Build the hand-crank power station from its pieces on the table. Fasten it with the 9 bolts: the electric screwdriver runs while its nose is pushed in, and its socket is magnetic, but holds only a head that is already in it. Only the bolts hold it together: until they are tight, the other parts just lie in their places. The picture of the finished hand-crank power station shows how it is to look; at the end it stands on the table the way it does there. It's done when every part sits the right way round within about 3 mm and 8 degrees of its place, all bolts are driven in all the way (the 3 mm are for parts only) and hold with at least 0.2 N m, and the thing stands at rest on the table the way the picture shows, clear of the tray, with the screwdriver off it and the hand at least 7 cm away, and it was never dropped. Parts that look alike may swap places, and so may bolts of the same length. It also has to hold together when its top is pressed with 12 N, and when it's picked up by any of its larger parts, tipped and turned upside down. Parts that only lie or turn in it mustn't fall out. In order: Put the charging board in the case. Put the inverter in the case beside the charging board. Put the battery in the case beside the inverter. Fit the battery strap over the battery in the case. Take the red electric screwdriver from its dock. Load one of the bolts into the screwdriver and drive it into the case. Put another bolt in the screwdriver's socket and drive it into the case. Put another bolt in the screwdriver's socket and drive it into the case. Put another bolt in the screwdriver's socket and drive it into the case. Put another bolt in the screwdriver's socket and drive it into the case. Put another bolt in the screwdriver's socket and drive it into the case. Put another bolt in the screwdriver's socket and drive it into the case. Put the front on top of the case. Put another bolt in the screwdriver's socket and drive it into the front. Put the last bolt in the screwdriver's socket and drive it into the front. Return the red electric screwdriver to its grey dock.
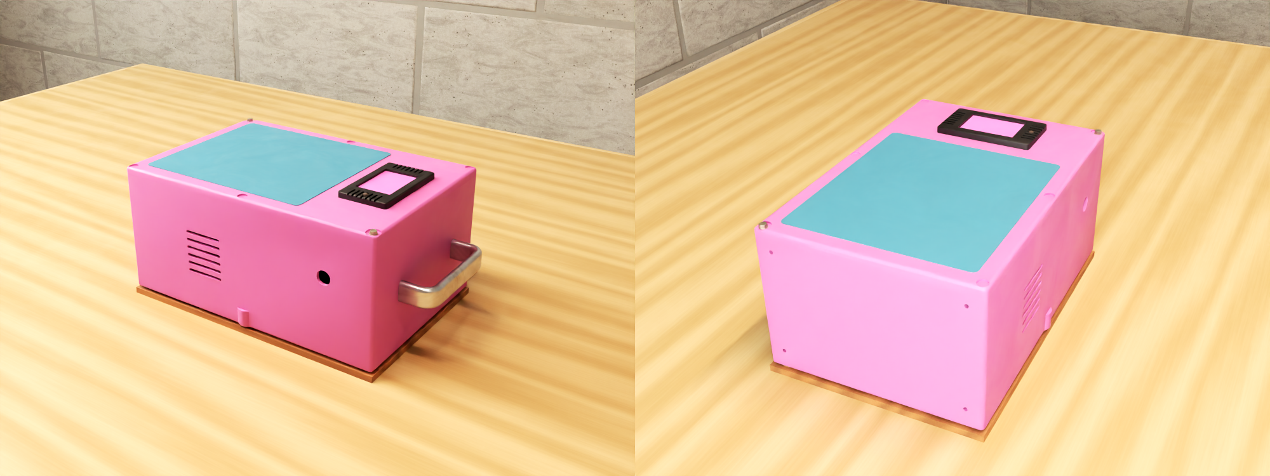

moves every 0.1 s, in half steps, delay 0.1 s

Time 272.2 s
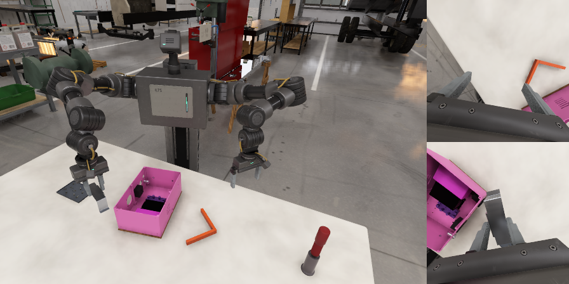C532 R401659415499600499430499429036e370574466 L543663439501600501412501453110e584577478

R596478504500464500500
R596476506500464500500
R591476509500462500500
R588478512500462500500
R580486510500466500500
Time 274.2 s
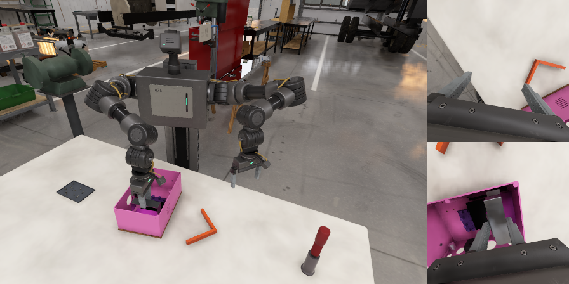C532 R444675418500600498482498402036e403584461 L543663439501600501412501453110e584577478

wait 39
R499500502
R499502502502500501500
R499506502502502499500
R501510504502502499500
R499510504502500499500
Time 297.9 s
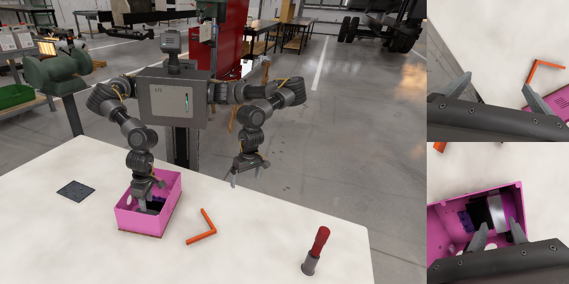C532 R444679418501600500481500402044e404587461 L543663439501600501412501453110e584577478

R500488500
R500476500
R499460502
R499450502
R500446500
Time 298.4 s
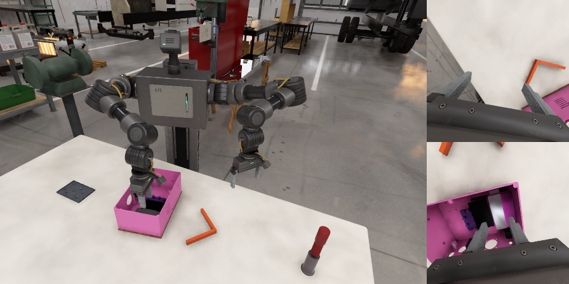C532 R444673418501600500481500402044e403583461 L543663439501600501412501453110e584577478

R501454498
R501468498
R500482500
hold
hold
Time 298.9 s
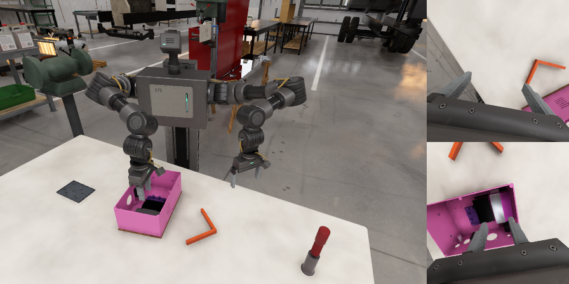C532 R444664418501600500481500402044e404577463 L543663439501600501412501453110e584577478

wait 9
R498498499
hold
hold
hold
hold
R502500501 B500500502
R508500500500498500500 L505500504 B500500508
R519500499500496500500 L516500511500496500500 B500500516
R531500500500494500500 L528500520500494500500 B500500525
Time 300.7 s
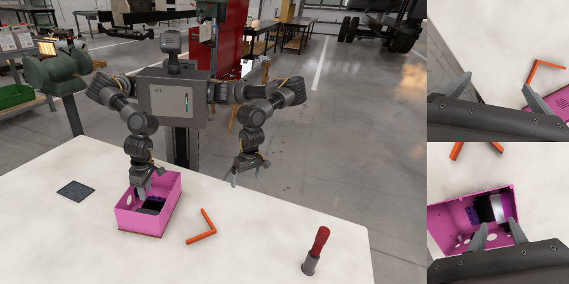C532 R446664418501600500482500402044e405577463 L544663440501600501412501452110e585577480

R539500501500494500500 L533500524500492500500 B500500532
R539498501500494500500 L532500526500492500500 B500500540
R537498502500492500500 L528500525500494500500 B500500546
R532500505500492500500 L524500525500494500500 B500500552
R532500505500494500500 L522498525500494500500 B500500559
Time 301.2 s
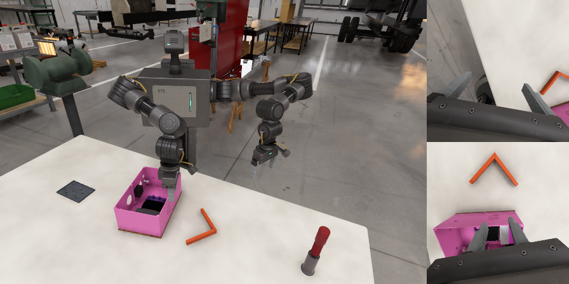C532 R474664418501600501501501400044e428579460 L567663459500600501423501436110e601578504

R531500507500494500500 L522498525500494500500 B500500564
R529500508500494500500 L518500524500494500500 B500500569
R525500509 L514500525500494500500 B500500572
R518498509498496499500 L509498521 B500500575
R514498508498496499500 L506498516500496500500 B500500579
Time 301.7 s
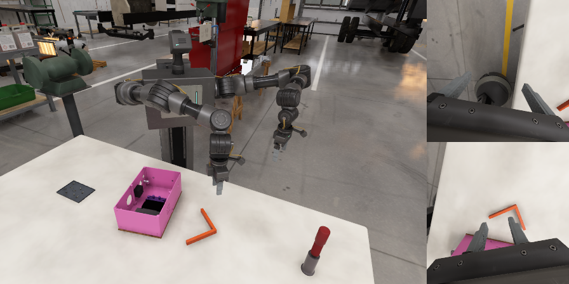C532 R518664430500600501531501405044e463581461 L594663496500600501446501416110e614581550

R512498508500496500500 L504498514 B500500580
R510500507 L504500514500498500500 B500500581
R507500506 L502500509 B500500581
L498500506 B500500582
L498498501 B500500580
